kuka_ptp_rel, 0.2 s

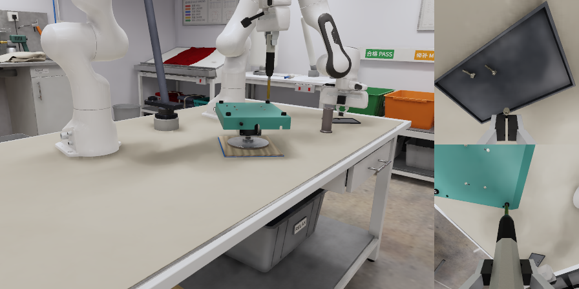R joints -4 18 69 107 -20 64 16, 377 155 346, 3 4 -100, -83 56 0, 28. L joints -19 25 -10 136 19 23 -127, 481 609 43, -1 -7 -100, 99 15 -2, 2. Camera 1067 -962 345, -61 74 -28, 77 64 2

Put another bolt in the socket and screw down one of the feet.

R: PTP_REL {A1 0.08, A2 0.05, A3 -0.04, A4 -0.01, A5 -0.05, A6 -0.02, A7 0.04}
R: GRIP(0.1)
L: PTP_REL {A1 2.67, A2 -1.05, A3 -1.47, A4 -0.55, A5 0.47, A6 3.68, A7 8.63}
L: GRIP(5.2)
